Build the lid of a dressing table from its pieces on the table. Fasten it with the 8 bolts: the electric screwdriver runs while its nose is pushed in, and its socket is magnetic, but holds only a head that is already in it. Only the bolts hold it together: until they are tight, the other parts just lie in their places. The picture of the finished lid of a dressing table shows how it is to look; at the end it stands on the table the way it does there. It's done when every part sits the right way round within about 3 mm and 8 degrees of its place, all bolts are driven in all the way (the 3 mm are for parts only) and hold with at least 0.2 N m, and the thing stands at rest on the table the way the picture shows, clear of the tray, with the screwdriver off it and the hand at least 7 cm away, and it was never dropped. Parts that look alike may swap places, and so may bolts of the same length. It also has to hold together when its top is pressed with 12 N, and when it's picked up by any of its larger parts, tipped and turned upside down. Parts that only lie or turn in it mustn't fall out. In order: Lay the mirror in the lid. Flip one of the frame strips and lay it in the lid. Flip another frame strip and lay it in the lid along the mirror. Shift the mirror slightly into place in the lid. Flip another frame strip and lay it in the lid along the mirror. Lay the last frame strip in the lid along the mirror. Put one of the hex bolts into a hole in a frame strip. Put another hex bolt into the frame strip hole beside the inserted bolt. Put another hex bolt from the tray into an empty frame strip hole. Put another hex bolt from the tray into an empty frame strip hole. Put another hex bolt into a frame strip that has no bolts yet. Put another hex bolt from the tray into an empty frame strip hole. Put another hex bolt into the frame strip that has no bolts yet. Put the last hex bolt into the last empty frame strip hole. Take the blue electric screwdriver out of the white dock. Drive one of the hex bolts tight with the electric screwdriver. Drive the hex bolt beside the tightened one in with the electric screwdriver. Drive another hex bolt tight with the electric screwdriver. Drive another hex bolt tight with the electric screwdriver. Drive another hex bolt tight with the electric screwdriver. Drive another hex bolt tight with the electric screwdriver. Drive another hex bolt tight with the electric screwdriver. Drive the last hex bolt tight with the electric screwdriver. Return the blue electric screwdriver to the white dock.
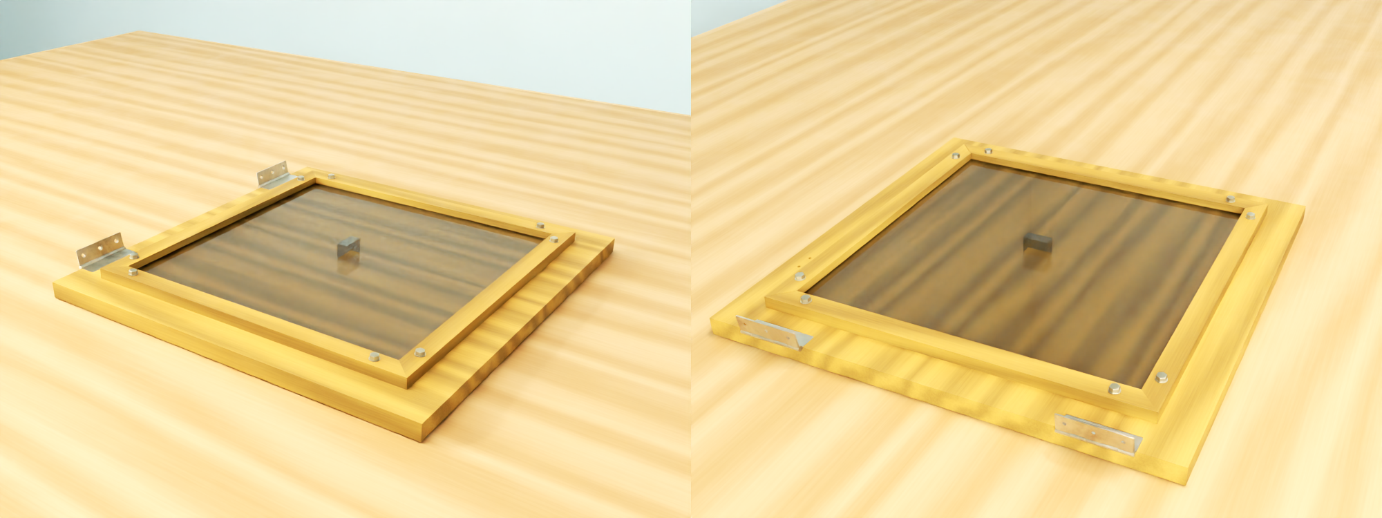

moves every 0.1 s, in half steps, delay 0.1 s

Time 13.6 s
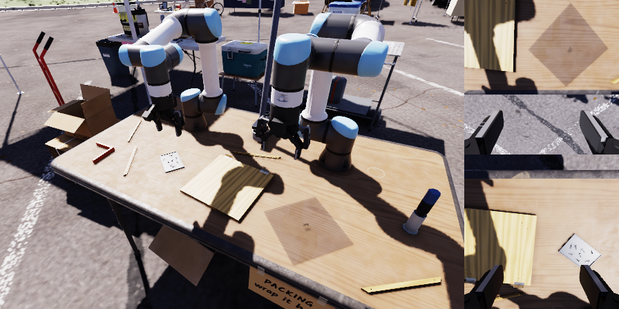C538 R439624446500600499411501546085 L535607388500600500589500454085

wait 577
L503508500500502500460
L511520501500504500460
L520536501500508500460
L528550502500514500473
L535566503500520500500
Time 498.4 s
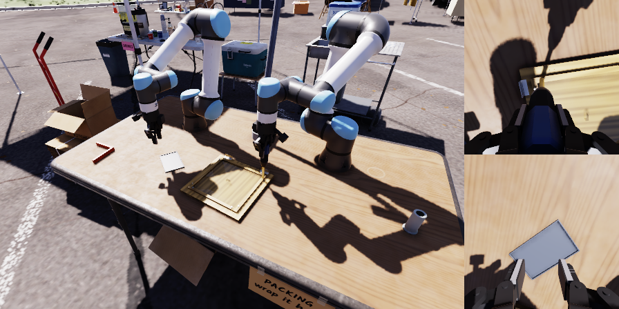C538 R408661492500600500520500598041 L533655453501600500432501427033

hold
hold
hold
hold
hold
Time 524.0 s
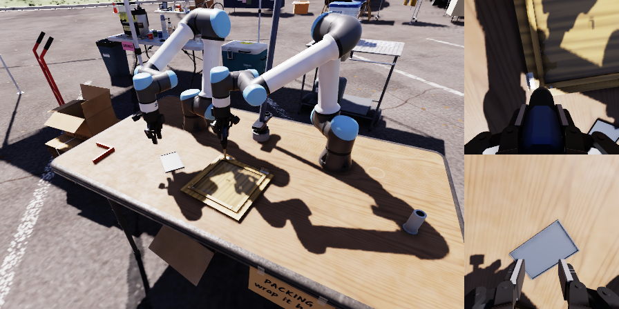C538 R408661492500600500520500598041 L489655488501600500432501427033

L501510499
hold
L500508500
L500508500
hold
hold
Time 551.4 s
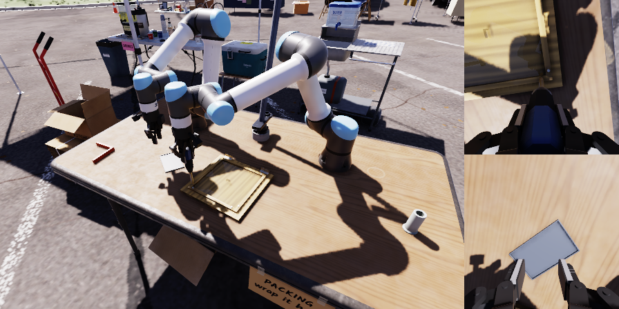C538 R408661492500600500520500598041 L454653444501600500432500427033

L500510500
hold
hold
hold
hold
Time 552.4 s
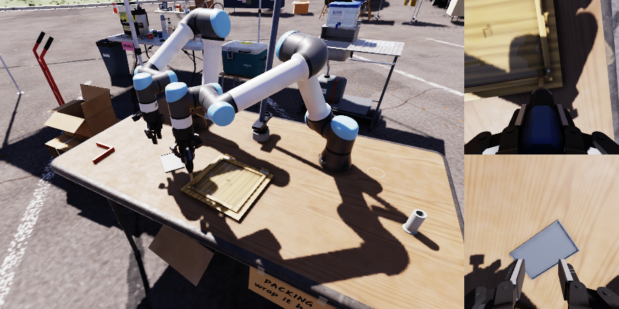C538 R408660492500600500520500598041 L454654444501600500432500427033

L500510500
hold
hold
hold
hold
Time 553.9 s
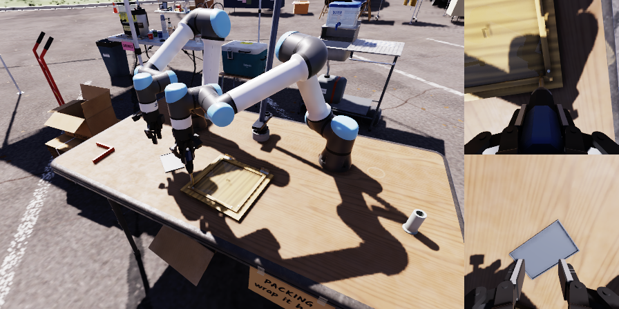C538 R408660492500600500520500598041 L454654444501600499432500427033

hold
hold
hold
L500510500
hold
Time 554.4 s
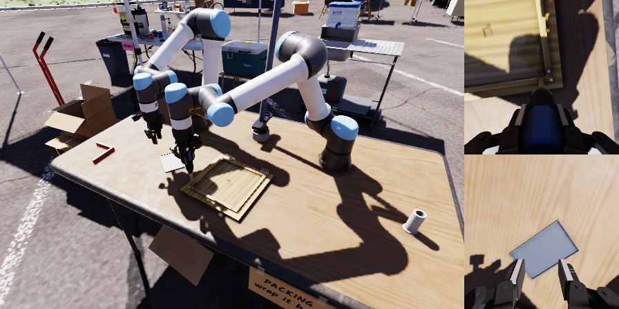C538 R408660492500600500520500598041 L454655444501600499433500426033

hold
hold
hold
hold
hold
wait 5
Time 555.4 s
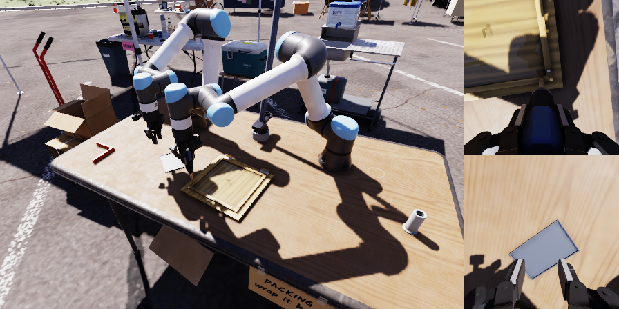C538 R408660492500600500520500598041 L454655444501600500432500427033

hold
L500508500
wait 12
L500500500
L501488499
L502472490
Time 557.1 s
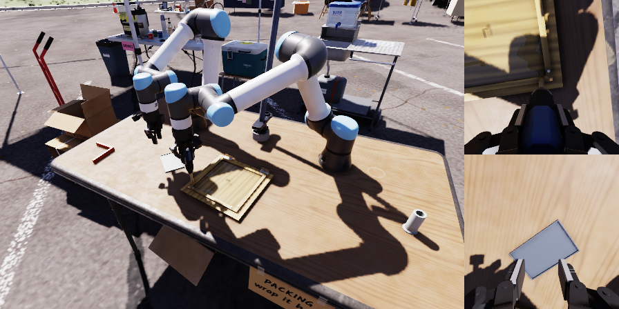C538 R408661492500600500520500598041 L454654444501600500432501427033

L501460483
L501468480
L501490480
L501500483
L501500489
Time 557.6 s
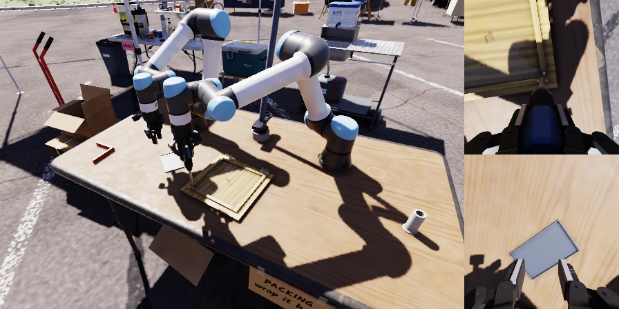C538 R408661492500600500520500598041 L454648440501600500432500426033

L500500494
hold
hold
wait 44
L501500499
L503504497
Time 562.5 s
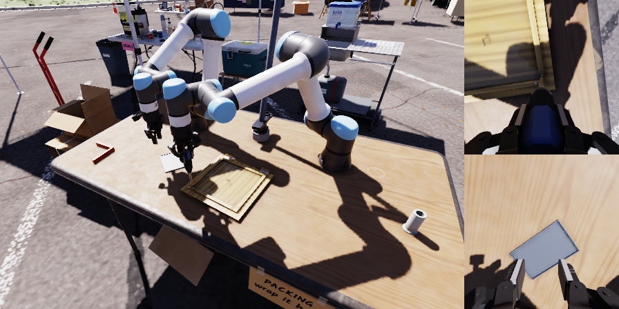C538 R408661492500600500520500598041 L454649439501600499432500427033

L503508495
L505510493
L504512496
L501510499
L500510500
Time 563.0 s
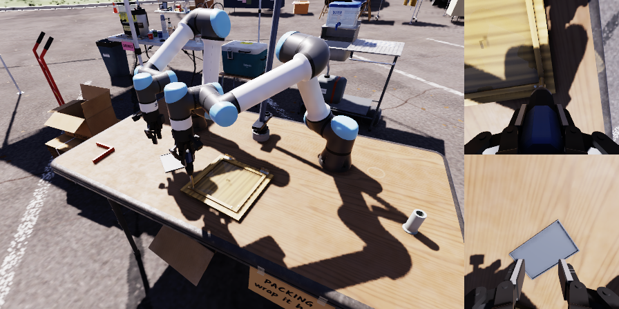C538 R408661492500600500520500598041 L455652438501600500432500427033

L501512501
hold
hold
L500506500
L500508500
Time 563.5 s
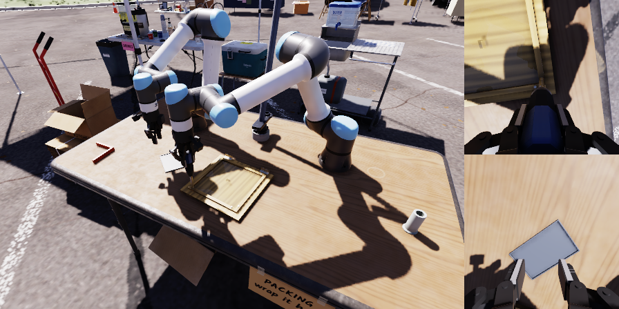C538 R408660492500600500520500598041 L455652438501600500432500427033

hold
L501508499
L501510499
hold
hold
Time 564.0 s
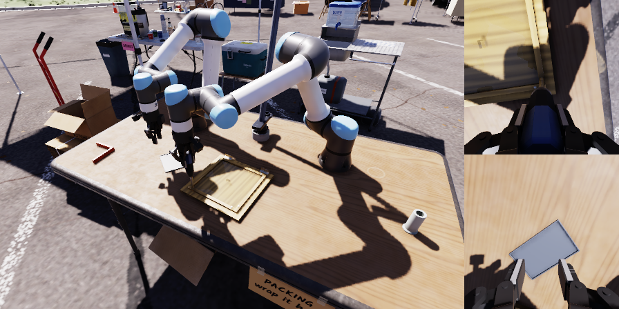C538 R408660492500600500520500598041 L455653437501600500432501427033

hold
L501510501
hold
hold
hold
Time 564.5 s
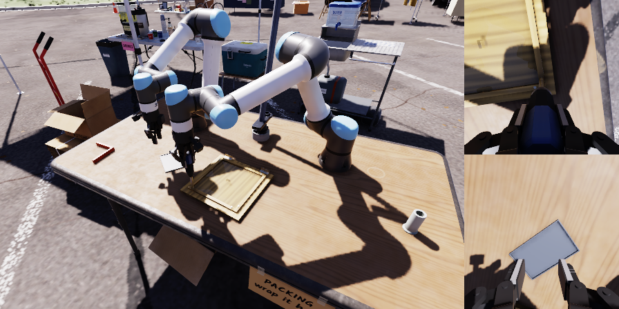C538 R408660492500600500520500598041 L455653438501600500432500427033

L500510500
hold
hold
hold
L501510499
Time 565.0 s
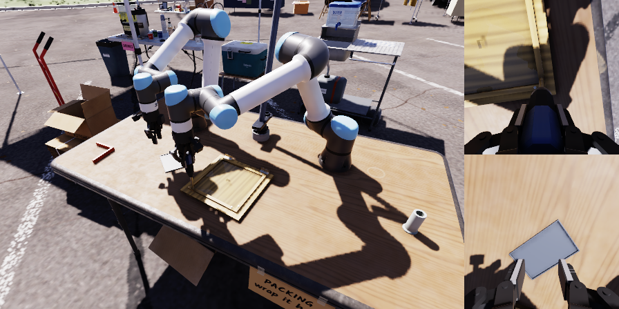C538 R408660492500600500520500598041 L455654438501600500432500427033

hold
hold
L501508501
hold
L500510500
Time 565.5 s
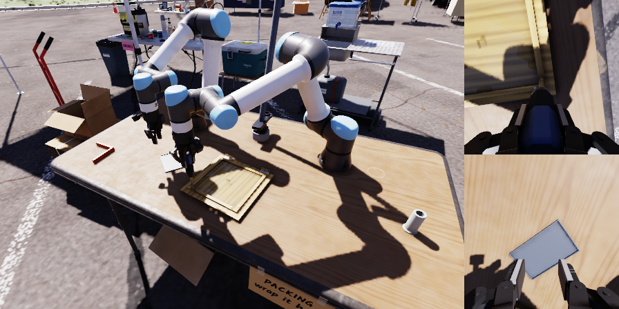C538 R408660492500600500520500598041 L455654437501600500432500426033

hold
hold
hold
L501510501
hold
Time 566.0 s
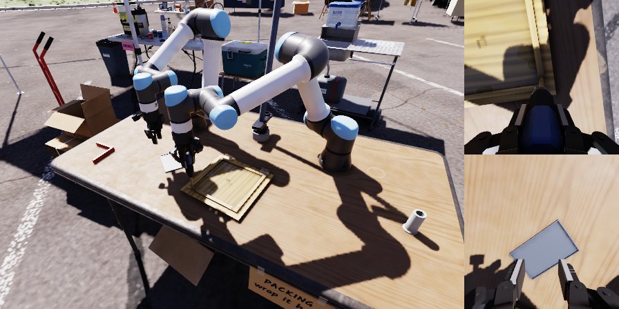C538 R408660492500600500520500598041 L455654437501600500432501427033

hold
hold
hold
L501510499
hold
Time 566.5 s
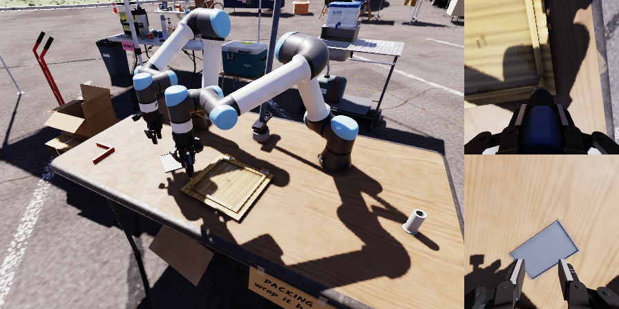C538 R408660492500600500520500598041 L455654438501600500432500427033

hold
hold
L500510500
hold
hold
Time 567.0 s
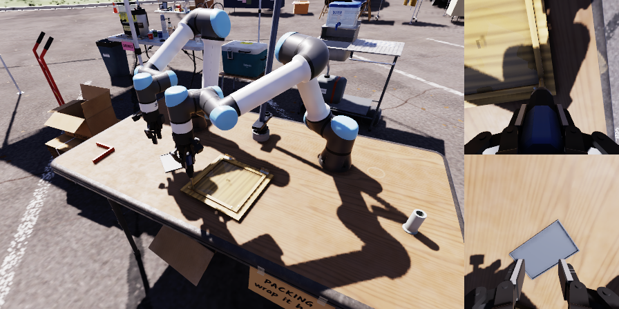C538 R408660492500600500520500598041 L455654437501600500432501426033

hold
hold
L501510501
hold
hold
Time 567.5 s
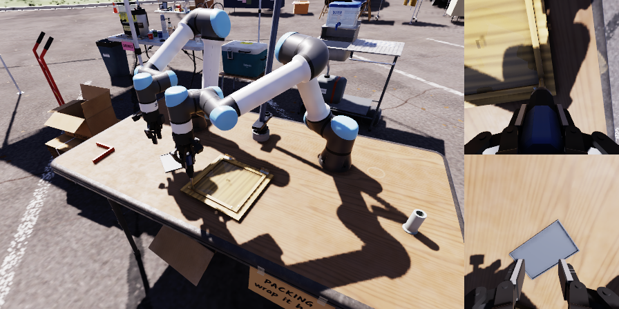C538 R408660492500600500520500598041 L455655437501600500432500426033

L500510500500500500500
hold
hold
hold
hold
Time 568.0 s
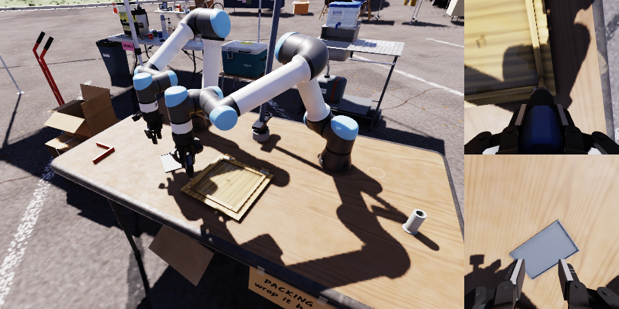C538 R408660492500600500520500598041 L455655437501600500433501426033

hold
hold
hold
hold
hold
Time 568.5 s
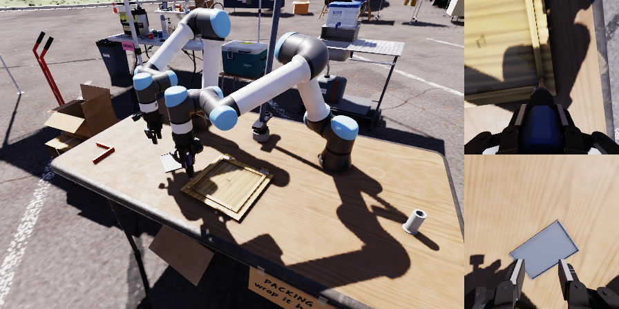C538 R408660492500600500520500598041 L455655437501600500433501426033

hold
hold
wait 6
L501504501
L501492501
L504476499
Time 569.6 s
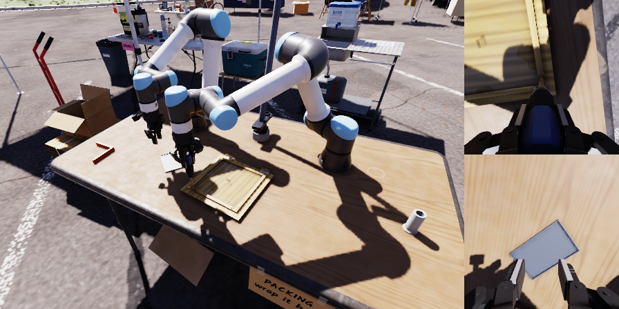C538 R408661492500600500520500598041 L455654437501600500433500426033

L510458493
L527448482
L552468465
L572488452
L581498446
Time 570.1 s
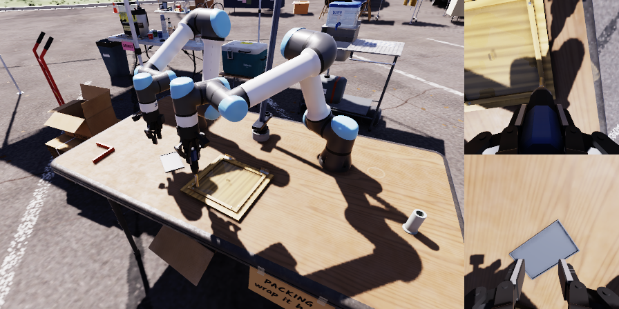C538 R408661492500600500520500598041 L464646432501600499433500426033

L581498446
L579498448
L579498448
L579498448
L571498453
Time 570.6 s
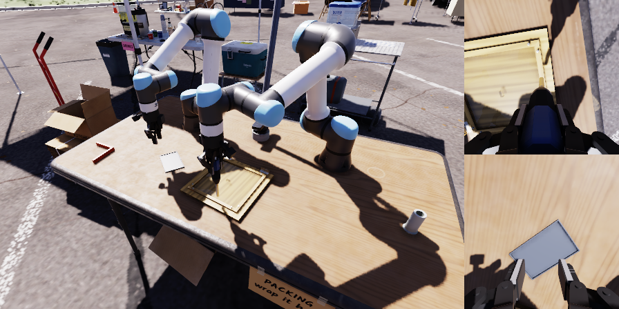C538 R408661492500600500520500598041 L486646417500600500433500426033

L552502465
L529506479
L515510489
L507510496
L501508499
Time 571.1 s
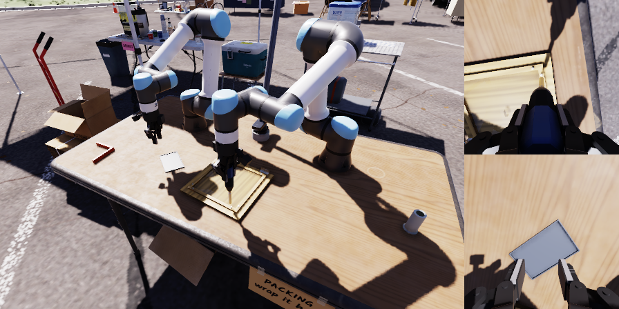C538 R409661492500600500520500598041 L496648410501600500433500426033

hold
L499500501
hold
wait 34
L501500499
L504506496
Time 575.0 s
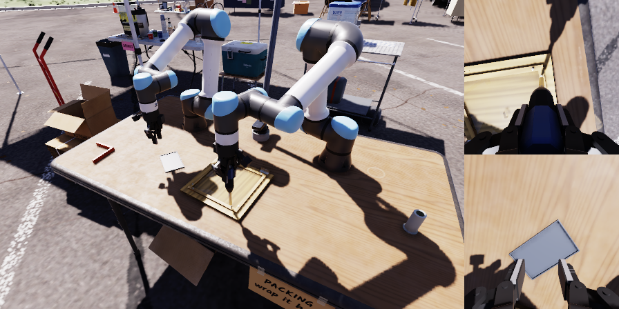C538 R408661492500600500520500598041 L496649410501600500432500426033

L506508495
L504510496
L503510497
L501510499
L500508500
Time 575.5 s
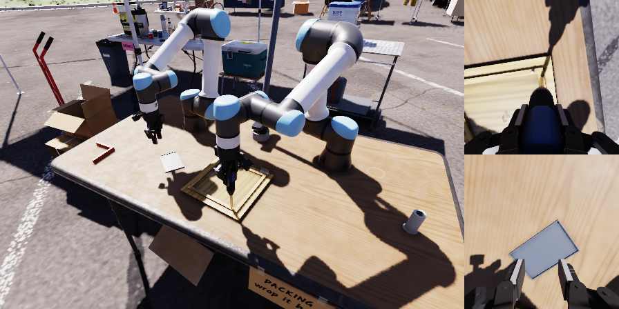C538 R408661492500600500520500598041 L497652409501600500432500426033

L500510500
L500510500
L500508500
hold
L500508500
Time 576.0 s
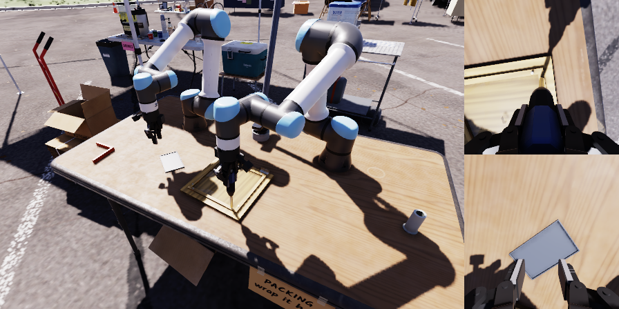C538 R408661492500600500520500598041 L497653409501600500433501426033

hold
L500508500
hold
L500508500
hold
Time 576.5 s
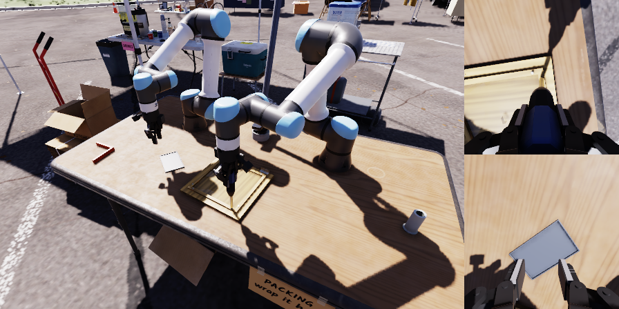C538 R408661492500600500520500598041 L497653409501600500433501426033

L500508500
hold
L500508500
hold
L500508500
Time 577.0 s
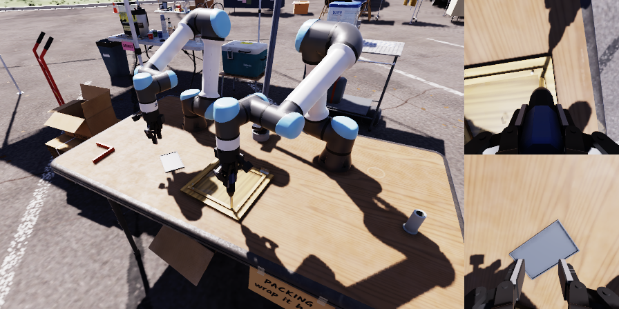C538 R408661492500600500520500598041 L497653409501600500433501426033

hold
L500508500
hold
L500508500
hold
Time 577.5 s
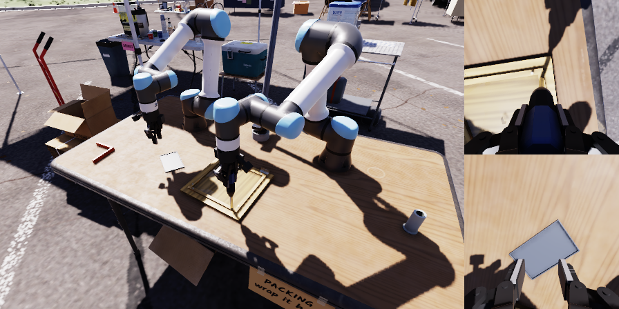C538 R408660492500600500520500598041 L497654409501600500433501426033

hold
L500508500
hold
hold
L500508500
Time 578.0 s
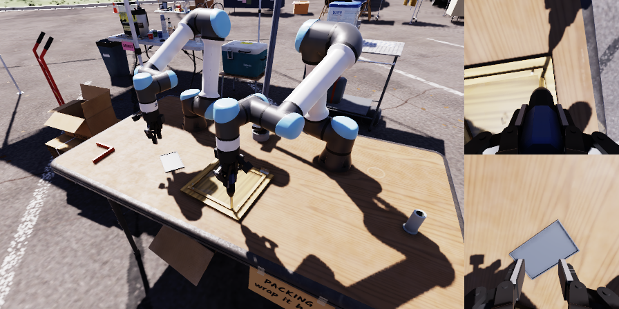C538 R408661492500600500520500598041 L497654409501600500433501426033

hold
hold
L501508501
hold
L500508500
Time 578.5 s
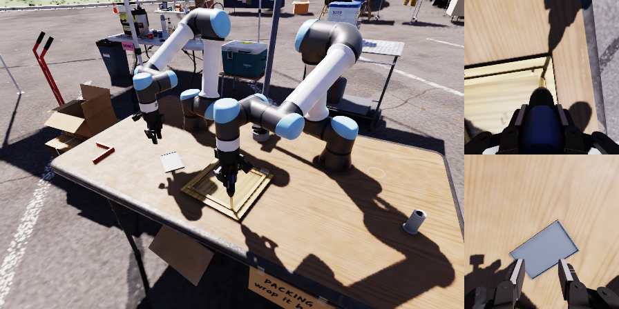C538 R408660492500600500520500598041 L497654409501600500433501426033

hold
hold
L500508500
hold
hold
